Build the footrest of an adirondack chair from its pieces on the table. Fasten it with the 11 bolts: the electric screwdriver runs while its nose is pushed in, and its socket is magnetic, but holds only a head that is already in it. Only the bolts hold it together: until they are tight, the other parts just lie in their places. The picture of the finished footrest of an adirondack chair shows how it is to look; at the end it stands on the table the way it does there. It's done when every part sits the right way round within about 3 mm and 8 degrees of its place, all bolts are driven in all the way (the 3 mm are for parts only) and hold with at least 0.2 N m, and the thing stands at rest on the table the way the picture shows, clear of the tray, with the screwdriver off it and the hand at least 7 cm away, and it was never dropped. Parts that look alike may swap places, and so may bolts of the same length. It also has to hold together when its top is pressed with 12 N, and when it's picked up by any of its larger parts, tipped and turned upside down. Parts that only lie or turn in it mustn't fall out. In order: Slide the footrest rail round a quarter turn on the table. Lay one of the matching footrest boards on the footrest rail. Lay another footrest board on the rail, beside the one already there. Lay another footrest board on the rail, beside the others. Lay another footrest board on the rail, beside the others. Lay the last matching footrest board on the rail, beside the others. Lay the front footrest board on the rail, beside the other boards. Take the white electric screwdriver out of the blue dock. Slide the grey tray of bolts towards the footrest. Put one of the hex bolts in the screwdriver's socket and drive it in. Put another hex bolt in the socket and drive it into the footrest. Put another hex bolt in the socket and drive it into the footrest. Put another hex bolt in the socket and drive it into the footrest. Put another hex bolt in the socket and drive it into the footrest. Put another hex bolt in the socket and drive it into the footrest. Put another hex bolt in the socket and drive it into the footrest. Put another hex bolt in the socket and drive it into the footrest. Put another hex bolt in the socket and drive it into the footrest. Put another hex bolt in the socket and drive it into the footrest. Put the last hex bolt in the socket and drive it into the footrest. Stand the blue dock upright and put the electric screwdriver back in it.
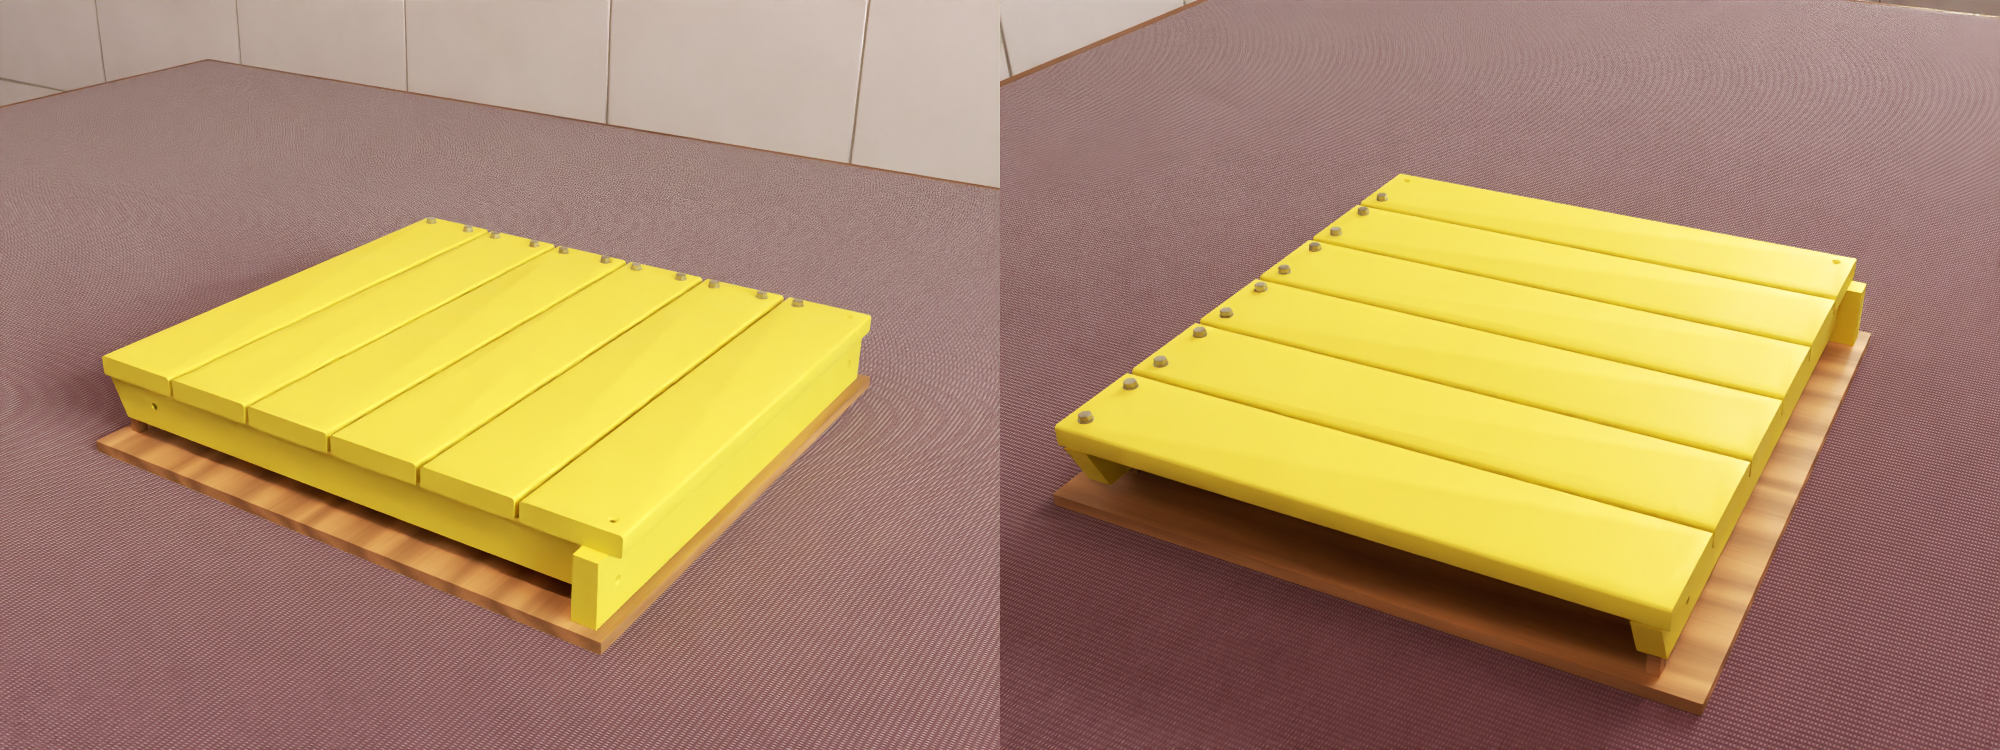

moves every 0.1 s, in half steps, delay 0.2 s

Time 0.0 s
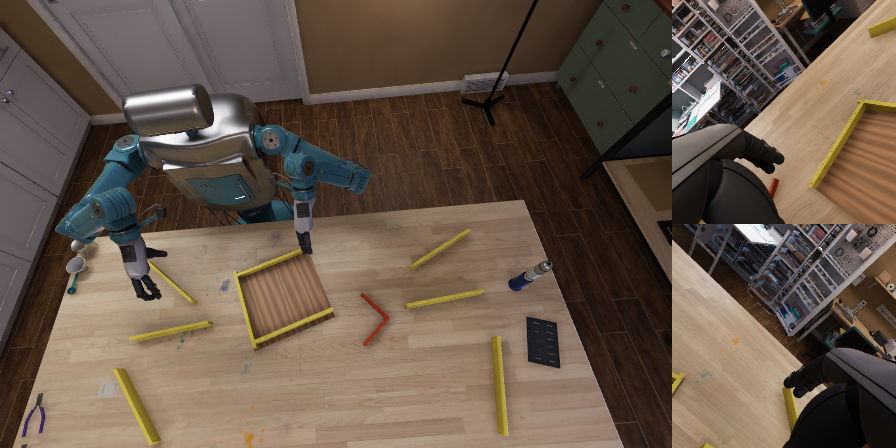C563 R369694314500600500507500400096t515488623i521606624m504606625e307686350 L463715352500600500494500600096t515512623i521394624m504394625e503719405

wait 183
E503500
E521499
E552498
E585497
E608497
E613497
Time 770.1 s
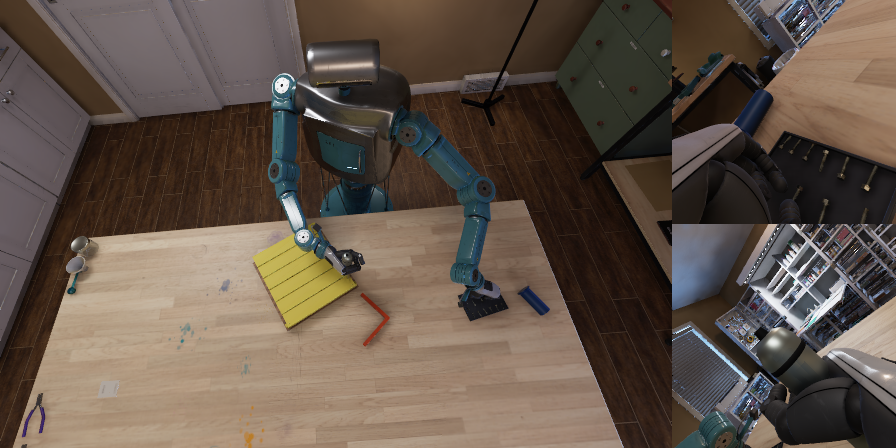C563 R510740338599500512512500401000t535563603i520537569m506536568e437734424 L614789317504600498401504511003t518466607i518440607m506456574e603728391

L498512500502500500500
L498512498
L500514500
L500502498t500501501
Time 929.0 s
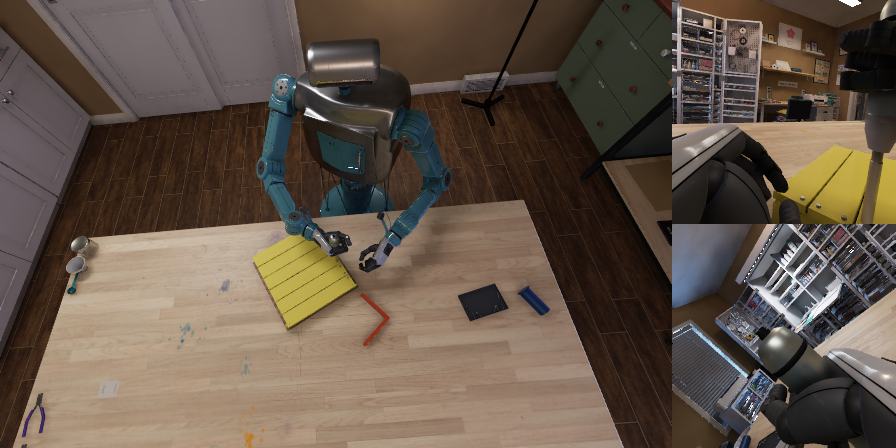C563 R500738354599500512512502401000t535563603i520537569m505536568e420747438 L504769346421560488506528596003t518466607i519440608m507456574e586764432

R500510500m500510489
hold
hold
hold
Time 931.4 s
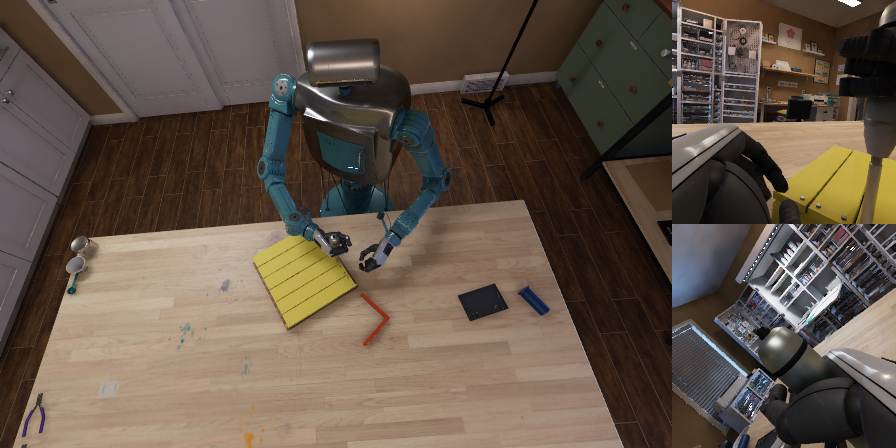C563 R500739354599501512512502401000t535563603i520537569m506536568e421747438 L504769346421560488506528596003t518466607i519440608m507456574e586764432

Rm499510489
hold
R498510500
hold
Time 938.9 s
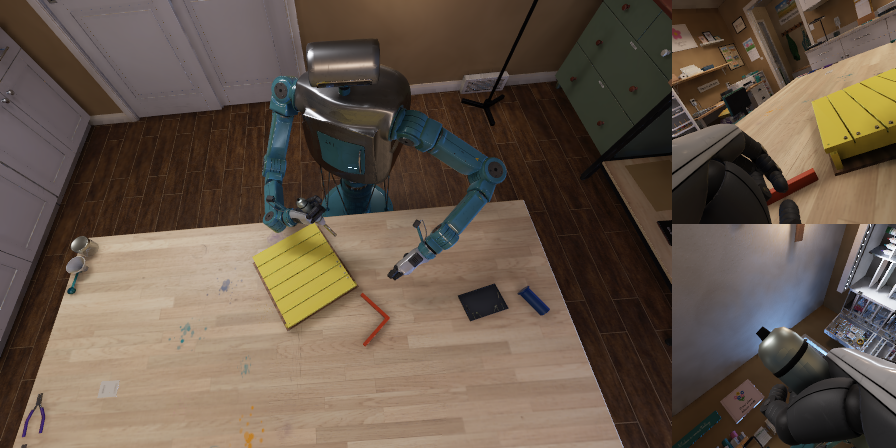C563 R475715386575466556544462419000t535563603i520537569m505536568e420755448 L534767337460592502562525574003t518466607i519440608m507456574e615724408

R488490522494488490500
R494494514496494496500
R496496506496496498500
hold
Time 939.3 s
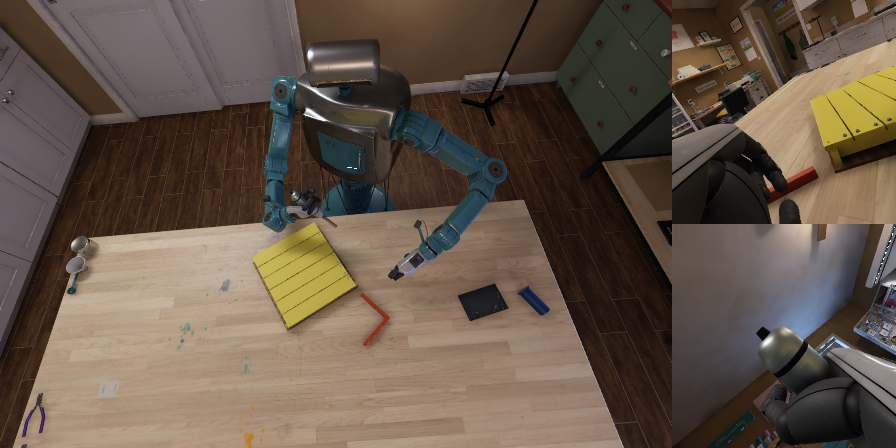C563 R472713391567462564546454424000t535563603i520537569m505536568e422756449 L535767337461592503563525574003t518466607i519440608m507456574e615724407

hold
hold
R502498502
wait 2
Ri501509490
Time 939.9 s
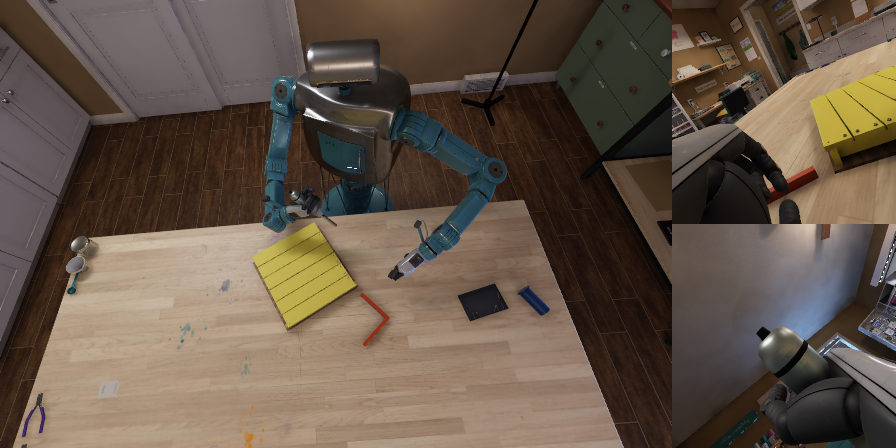C563 R472712392566462565547453425000t535563603i520537569m505536568e422756448 L535767337461592503563525574003t518466607i519440608m507456574e615724407

B498504498
Rm501509489 B493511495
B487521491
Ri501508489 B481530487
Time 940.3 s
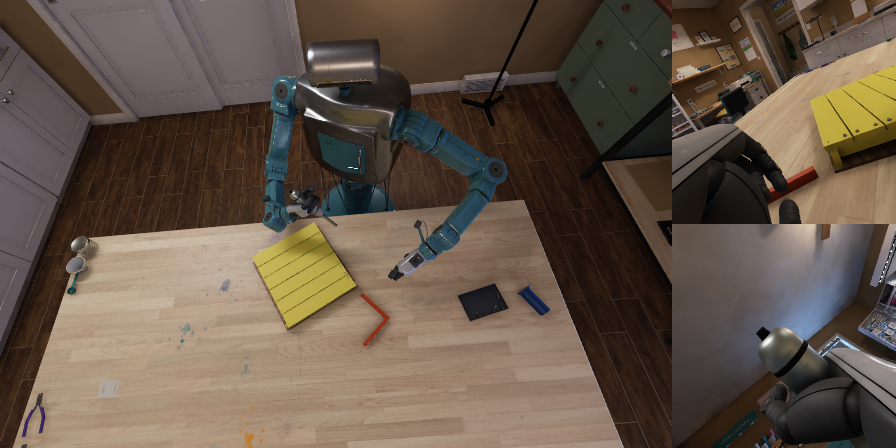C563 R473713392567462564546453424000t535564603i520537569m506536568e424756449 L535767337461592503563525573003t518466607i519440608m507456574e617724407

B476538483
B472545481
B469550479
B467553477
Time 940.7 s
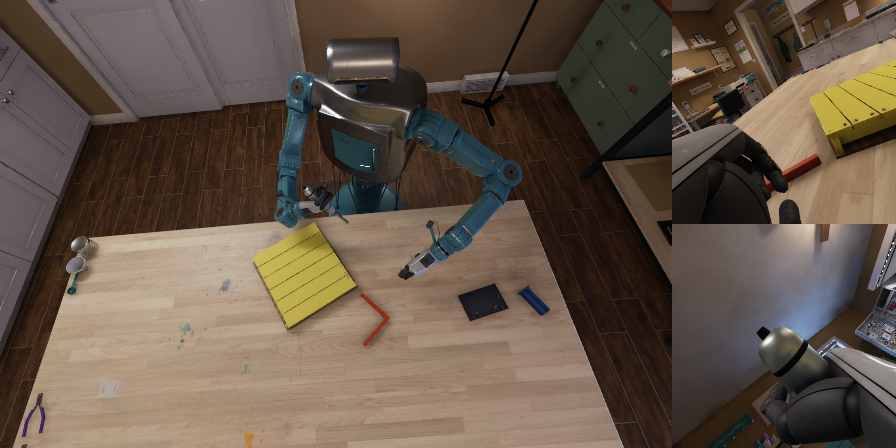C563 R487713395570462561542453422000t535564603i520537569m506536568e441756455 L547767337461592505567525570003t518466607i519440608m507456574e632724403

Rm500509489 B466555475
B466556475
B467555476
B469552477
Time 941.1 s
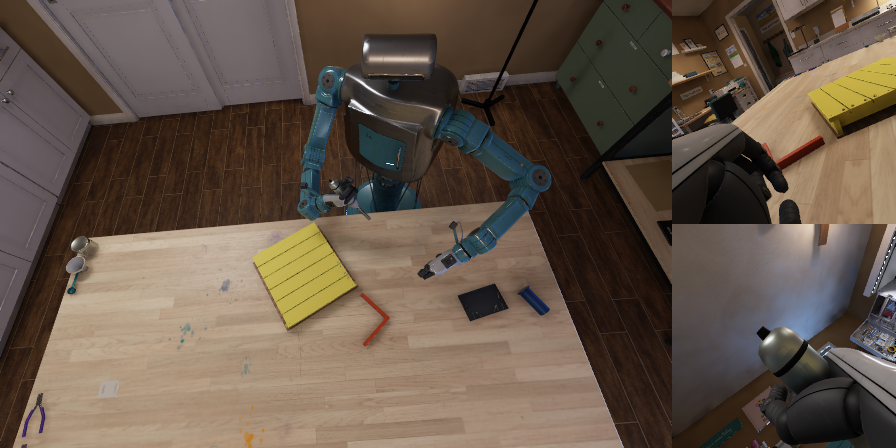C563 R510712399574462555537453419000t535564603i520537569m506536568e467756462 L565767337461592508572525565003t518466607i519440608m507456574e654724396

B472547479
Rm499509489 B475540482
B479533486
B484525489
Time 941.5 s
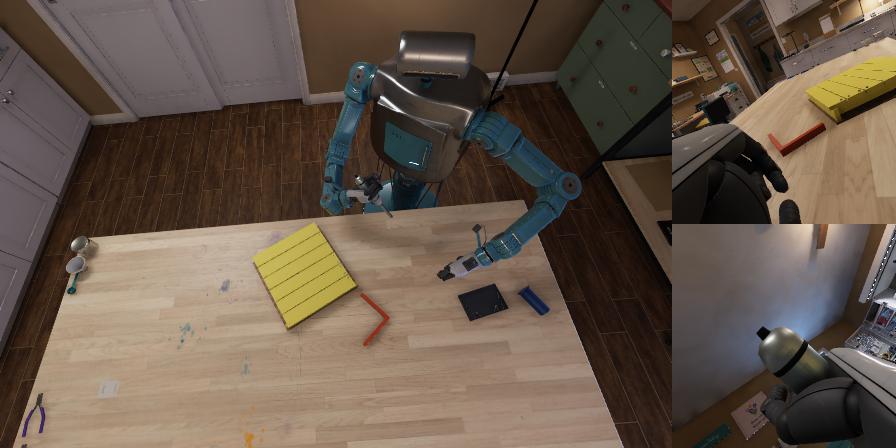C563 R529712401578462551531454417000t535564603i520537569m505536568e490756466 L580767335462592510576525560003t518466607i519440608m507456574e673724389

B490516493
B496507497
hold
Rm501510489
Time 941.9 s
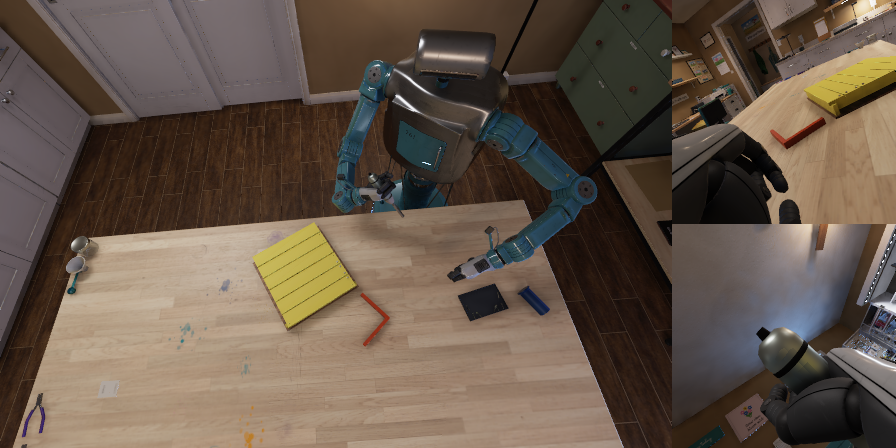C563 R536712401579462549530454417000t535564603i520537569m505536568e499756467 L586767334462592511577525559003t518466607i519440608m507456574e680724386

hold
Ri502508488
hold
hold
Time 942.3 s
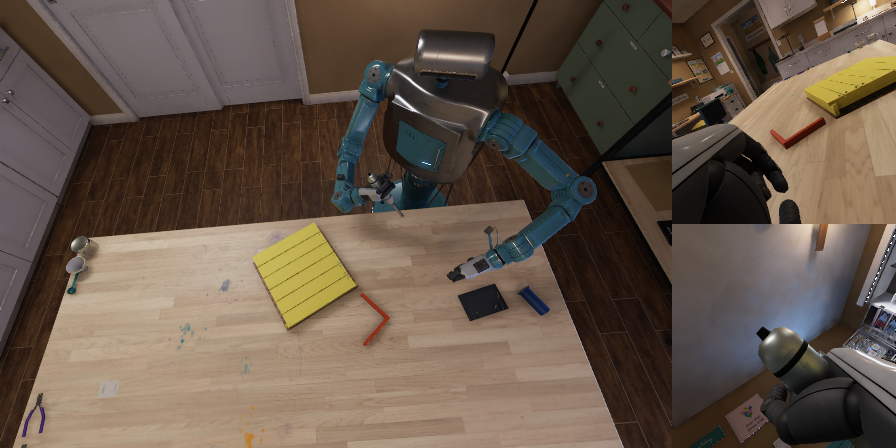C563 R536712401579462549530453417000t535564603i520537569m506536568e499756467 L585767334462592511577525559003t518466607i519440608m507456574e679724386

hold
hold
hold
Ri501508489
hold
hold
hold
Rm499510489
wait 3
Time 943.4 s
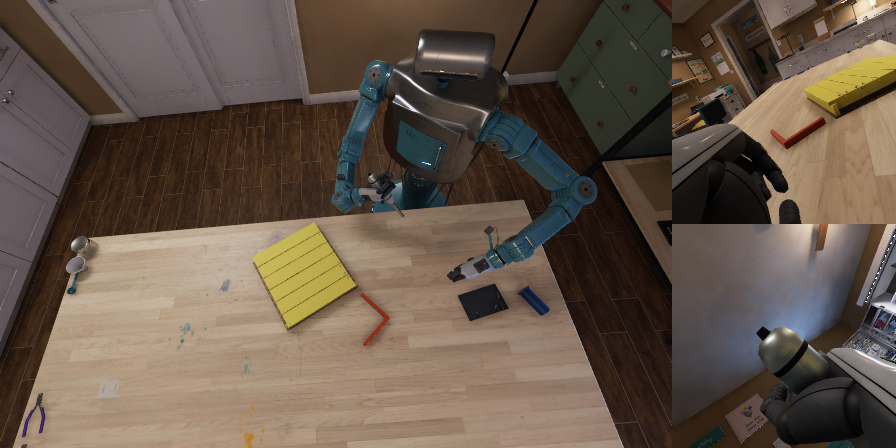C563 R536713401579462549530453417000t535564603i520537569m505536568e499756467 L585767334462592511577525559003t518466607i519440608m507456574e679724386

hold
hold
hold
Rm501510489
hold
hold
hold
hold
hold
hold
hold
Rm500510489
hold
Ri501508488
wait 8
Rm499510490
hold
hold
hold
hold
hold
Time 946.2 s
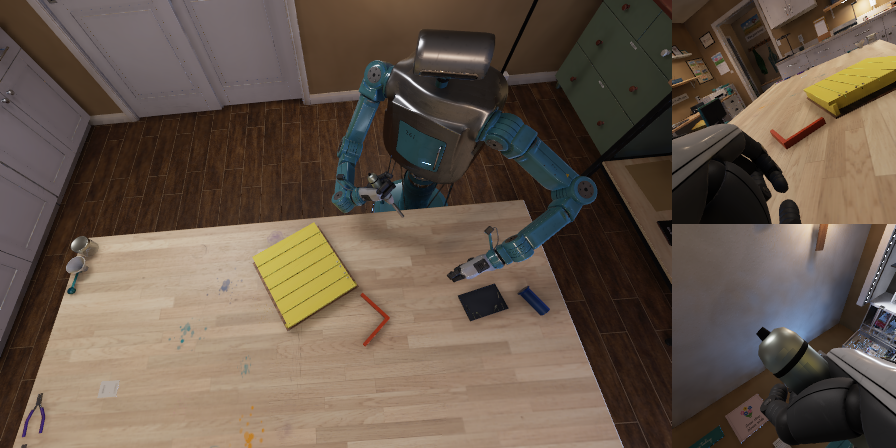C563 R536713401579462549530453417000t535564603i520537569m506536568e499756467 L585767334462592511577525559003t518466607i519440608m507456574e679724386

Ri501508489m501510489
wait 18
Ri502508489m500510489
hold
hold
hold
hold
hold
Ri501508489
hold
hold
hold
hold
hold
hold
hold
hold
Rm499510489
hold
hold
hold
hold
Rm500510489
hold
Rm501510489
hold
hold
hold
hold
hold
hold
hold
hold
hold
hold
hold
Ri501508489
hold
hold
hold
hold
hold
hold
hold
hold
hold
Rm499510489
hold
hold
hold
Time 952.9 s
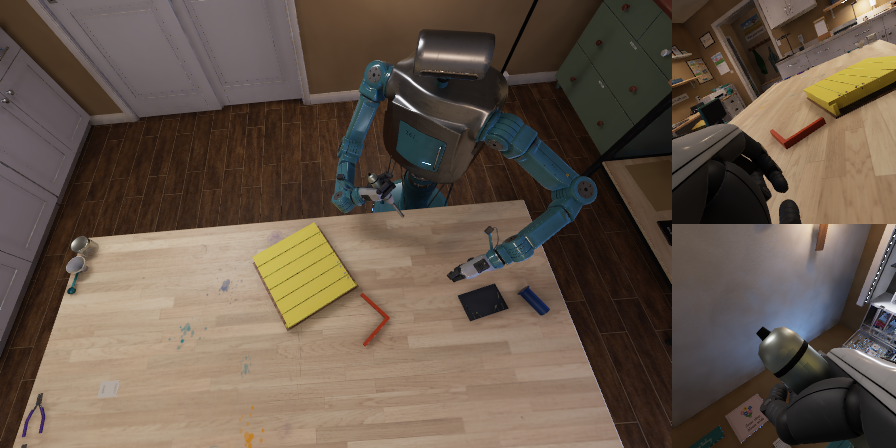C563 R536713401579462549530453417000t535564603i520537569m505536568e499756467 L585767334462592511577525559003t518466607i519440608m507456574e679724386

hold
Rm501510489
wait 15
L502500500
Rm500510489 L508504490497500496500
L524510470494502489500e495502495
L546516445488504482500e491506494
L569520428485508477500e488508490
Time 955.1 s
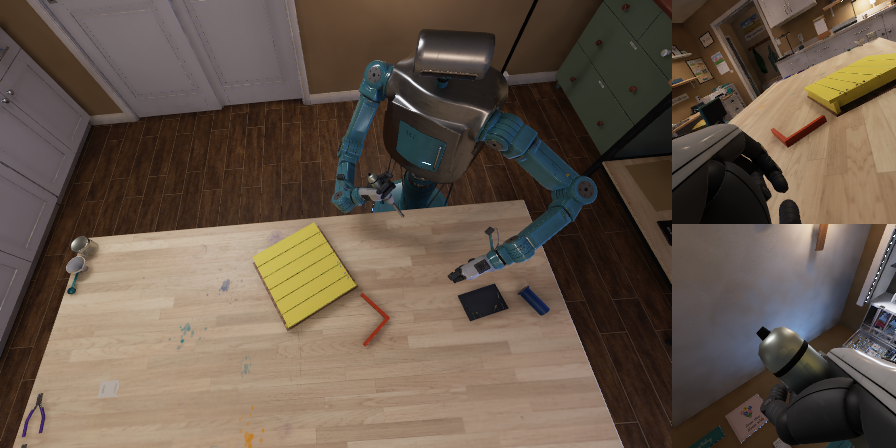C563 R536712401579462549530453417000t535564603i520537569m506536568e499756467 L588768331465593509578523558003t518466607i519440608m507456574e679724386

L588522420484512473500e487508486
L598520422486516472500e484508483
L602516430488518474500e482506481
L599514445492520479500
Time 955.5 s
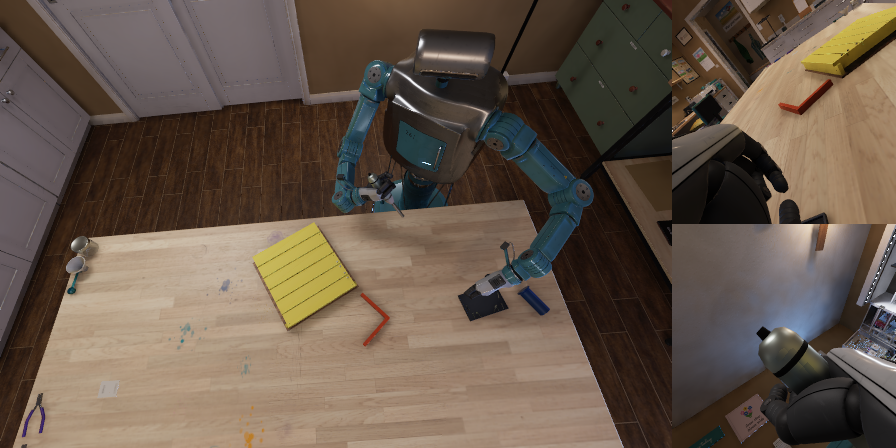C563 R536713401579462549530454417000t535564603i520537569m506536568e499756467 L605773315483598501586514549003t518466607i519440608m507456574e676727383

L588512461495522485500e482502481
L572506473496522489500
L552504485497518495500
L533502493499514496500
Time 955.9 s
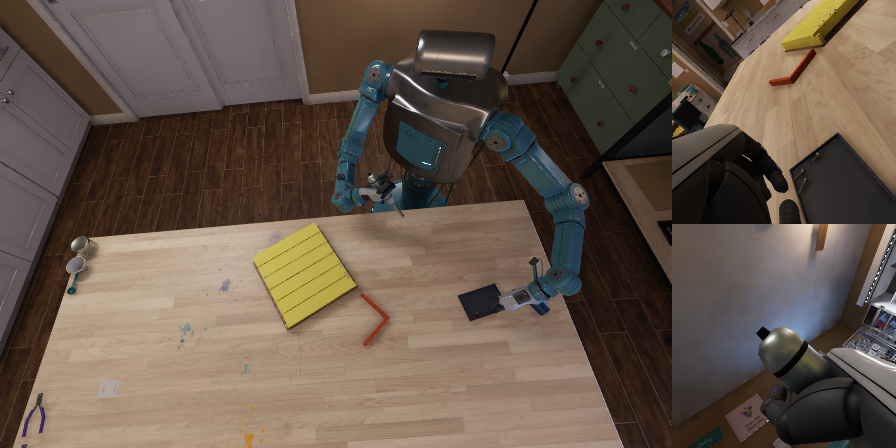C563 R536712401579462549530454417000t535564603i520537569m506536568e499756467 L624775306494600498594507534003t518466607i519440608m507456574e672727380

L516502497
hold
hold
hold
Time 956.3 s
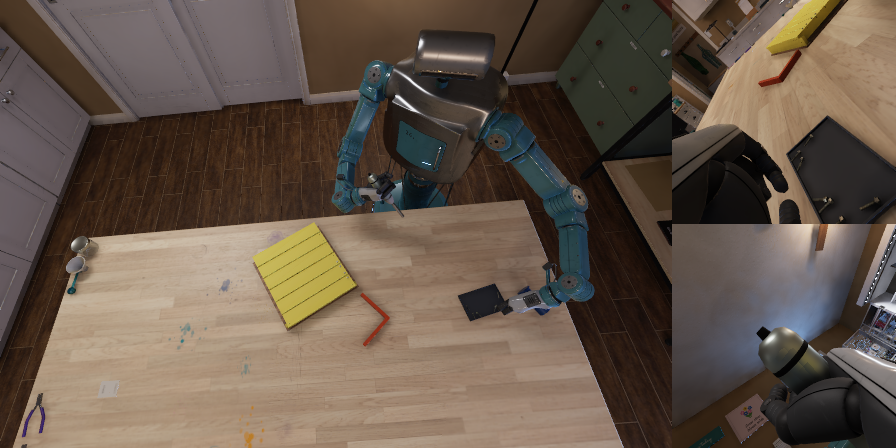C563 R536713401579462549530454417000t535564603i520537569m506536568e499756467 L629775305495600499596505528003t518466607i518440608m507456574e671726378

Rm499510489
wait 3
Ri502508489
Rm501510489
hold
hold
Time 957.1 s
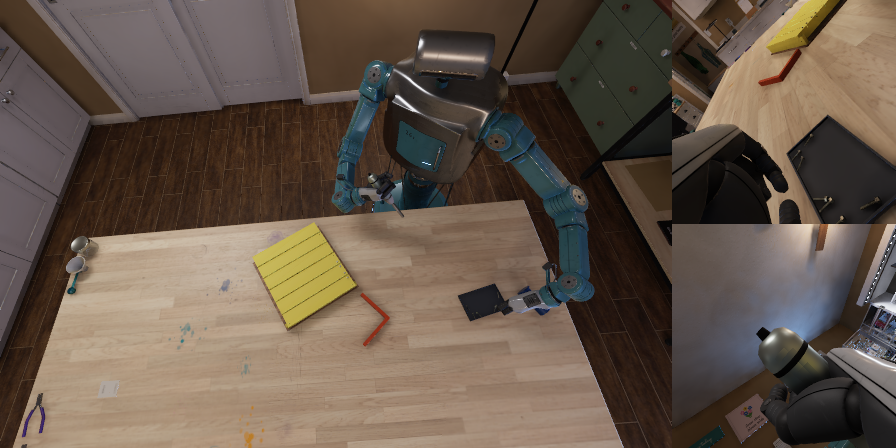C563 R536713401579462549530453417000t535564603i520537569m505536568e499756467 L629775305495600498596505529003t518466607i519440608m507456574e671726378

hold
hold
Ri501508489
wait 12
Rm499510489
hold
hold
Ri501508489
hold
hold
Rm501510489
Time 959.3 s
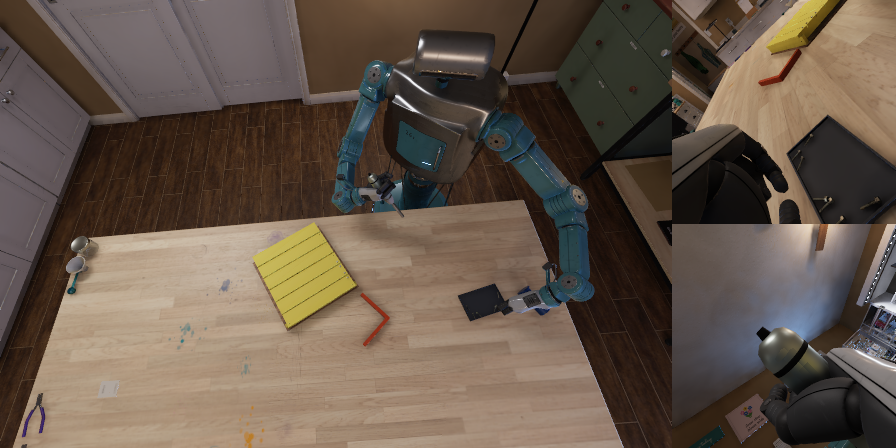C563 R536713401579462549530453417000t535564603i520537569m506536568e499756467 L629775305495600498596505529003t518466607i519440608m507456574e671726378

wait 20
Rm500510489
hold
hold
hold
L494498501
L485494499
L469492500500498500500
L455490501498496500500
L441484502498494502500
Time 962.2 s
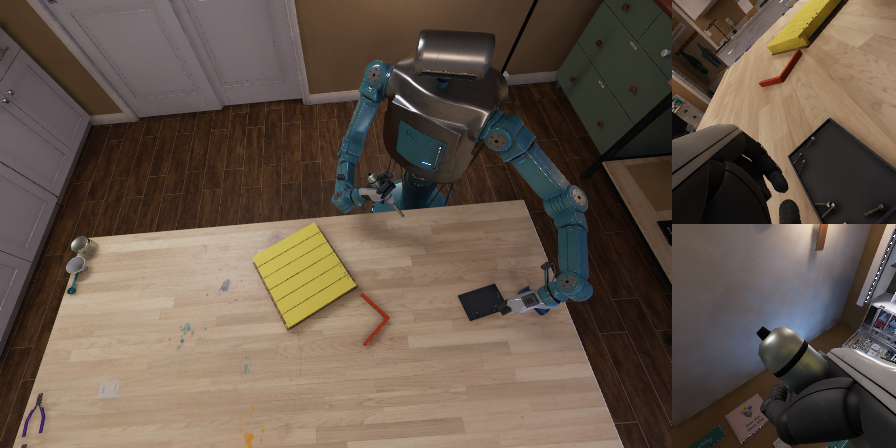C563 R536712401579462549530453417000t535564603i520537569m506536568e499756467 L626774305495600498596505529003t518466607i519440608m507456574e671726378

L431482502500492502500
L431488500500492500500
L436496499
L453506500498496502500
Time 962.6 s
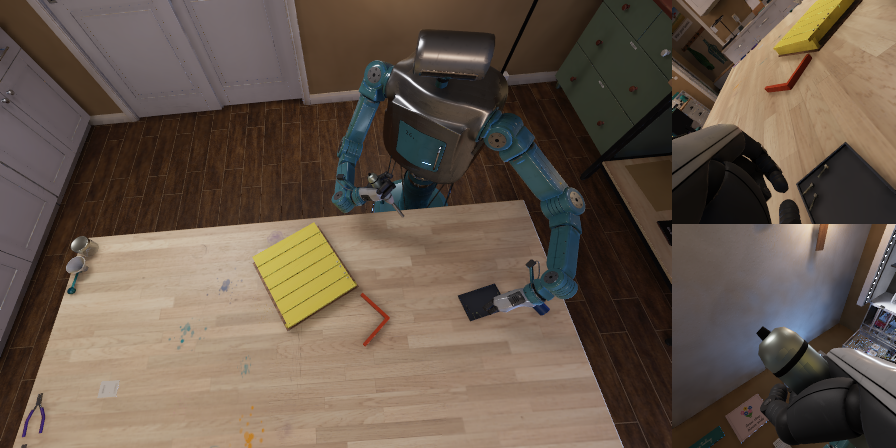C563 R536713401579462549530453417000t535564603i520537569m506536568e499756467 L612771305495600498594505534003t518466607i519440608m507456574e668728376

L467512501
L482516502500498500500
L492516500
Rm499510489 L498510500
